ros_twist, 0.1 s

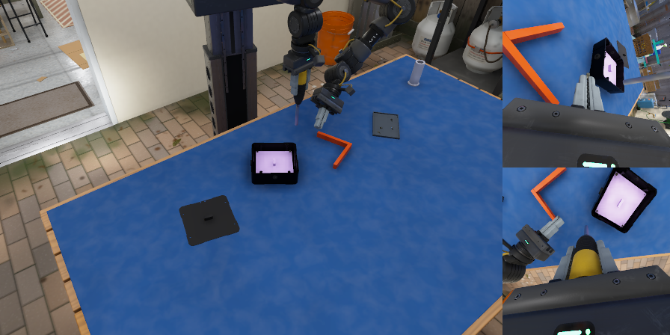R 435 64 248, 0 0 -100, 34 -94 0, 36. L 433 153 77, 62 -62 -48, -27 -75 61, 2. Base. Camera 1324 -397 873, -68 23 -70, 33 94 -2

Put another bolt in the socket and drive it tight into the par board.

right_twist: {linear: {x: 0.000, y: 0.000, z: 0.000}, angular: {x: 0.00, y: 0.00, z: 0.00}}
right_gripper: {position: 0.000}
left_twist: {linear: {x: 0.007, y: -0.122, z: 0.007}, angular: {x: 0.44, y: -1.08, z: -0.50}}
left_gripper: {position: 0.000}
cmd_vel: {linear: {x: 0.000, y: 0.000}, angular: {z: 0.00}}
